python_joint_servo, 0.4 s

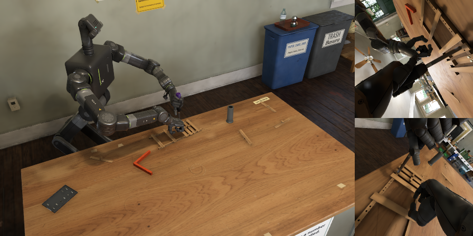R joints 72 39 -86 86 74 -43 1, 553 -125 800, -1 0 -100, 69 72 0, 3, tips 17 34 106, 18 60 108, 7 43 74, -10 40 66, -21 39 59. L joints 54 29 -64 98 -148 25 123, 594 -11 927, 95 -16 -27, 18 98 5, 0, tips 64 -97 79, 21 -33 80, 5 -28 68, -11 -27 64, -29 -45 75. Torso joints 271. Base. Camera 962 -1538 2001, -22 77 -59, 97 24 -5
right.servo_j([1.259, 0.684, -1.493, 1.493, 1.286, -0.749, 0.021])
right.gripper.move(0.003)
right.move_thumb(0.017, 0.034, 0.106)
right.move_index(0.018, 0.060, 0.108)
right.move_middle(0.007, 0.043, 0.074)
right.move_ring(-0.010, 0.040, 0.066)
right.move_little(-0.021, 0.039, 0.059)
left.servo_j([0.934, 0.514, -1.109, 1.716, -2.589, 0.428, 2.145])
left.gripper.move(0.000)
left.move_thumb(0.064, -0.097, 0.079)
left.move_index(0.021, -0.033, 0.080)
left.move_middle(0.005, -0.028, 0.068)
left.move_ring(-0.011, -0.027, 0.064)
left.move_little(-0.029, -0.045, 0.075)
torso.move(0.271)
base.move(0.000, 0.000, 0.000)

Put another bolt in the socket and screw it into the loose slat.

right.servo_j([1.259, 0.684, -1.493, 1.492, 1.287, -0.749, 0.020])
left.servo_j([0.932, 0.518, -1.109, 1.712, -2.584, 0.418, 2.140])
left.move_thumb(0.064, -0.096, 0.080)
left.move_index(0.021, -0.034, 0.078)
left.move_middle(0.005, -0.029, 0.065)
left.move_ring(-0.011, -0.028, 0.061)
left.move_little(-0.029, -0.045, 0.074)
